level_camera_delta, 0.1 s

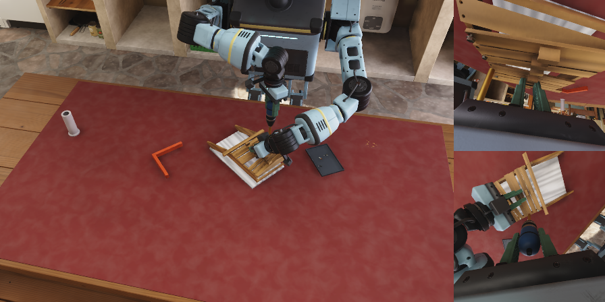R 129 987 1100, 0 100 1, -45 -1 89, 36. L 70 1139 1055, -45 71 54, -77 0 -64, 17. Base. Camera 1241, -2 74 67, 100 3 0

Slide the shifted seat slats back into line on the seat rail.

R500502498499500500490 L500501500500500500483
